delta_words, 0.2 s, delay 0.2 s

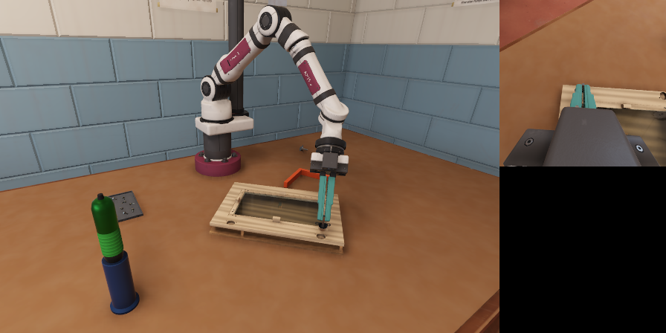R 170 343 514, -14 79 -60, -97 1 24, 3. Camera 426, 1 40 91, 100 -2 0

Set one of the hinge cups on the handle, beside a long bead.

R down 16 ccw 1 close 3
